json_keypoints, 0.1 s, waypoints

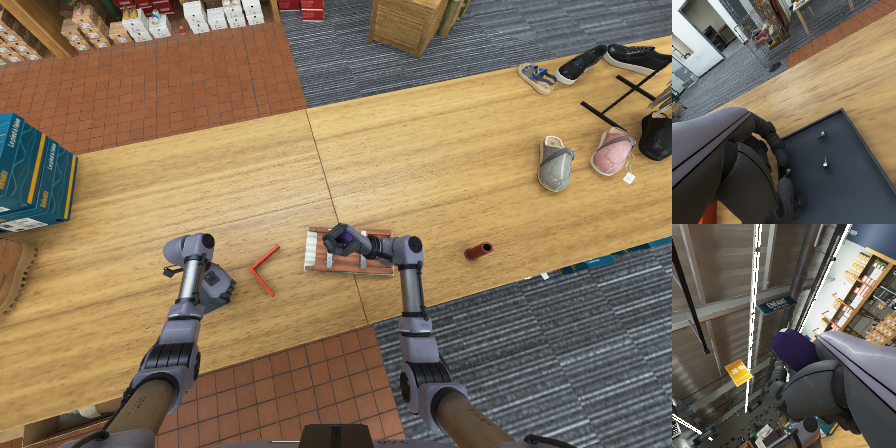R 370 36 1063, -53 83 19, 79 39 48, 0, tips 35 64 103, 21 39 66, 5 38 66, -11 34 62, -26 31 59. L 312 391 762, 0 0 -100, 78 63 0, 4, tips 16 -33 108, 22 -60 110, 5 -44 74, -11 -40 66, -27 -38 60. Base. Head 0 69. Camera 216 0 1645, 36 0 -93, 0 -100 0
{"right": {"points": [433.1, -63.9, 1039.8, 362.1, 31.6, 1058.0, 377.8, 39.4, 1067.7], "thumb": [34.9, 63.9, 102.6], "index": [21.3, 38.9, 66.3], "middle": [5.0, 38.0, 66.3], "ring": [-10.8, 33.5, 62.2], "little": [-25.7, 31.3, 59.2]}, "left": {"points": [312.4, 390.9, 881.7, 321.5, 398.3, 761.7, 302.7, 383.2, 761.7], "thumb": [15.6, -32.8, 108.1], "index": [22.1, -60.1, 109.6], "middle": [5.0, -43.6, 74.2], "ring": [-11.3, -40.4, 65.7], "little": [-27.0, -37.6, 59.7]}, "base": [0.0, 0.0, 0.000], "head": [0.000, 1.200]}

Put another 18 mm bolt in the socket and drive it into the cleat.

{"right": {"points": [433.6, -64.1, 1041.1, 362.5, 31.5, 1058.7, 378.2, 39.3, 1068.3], "thumb": [34.5, 65.3, 101.6], "index": [20.3, 45.9, 59.2], "middle": [7.0, 46.9, 58.2], "ring": [-10.8, 41.4, 54.2], "little": [-26.7, 40.3, 46.2]}, "left": {"points": [312.9, 391.1, 882.6, 320.4, 397.2, 762.6, 304.8, 384.7, 762.6], "thumb": [15.6, -37.7, 108.1], "index": [22.0, -54.2, 109.6], "middle": [5.0, -43.6, 74.3], "ring": [-11.7, -40.4, 65.8], "little": [-27.2, -38.0, 59.8]}, "base": [0.1, 0.7, 0.000], "head": [0.004, 1.200]}
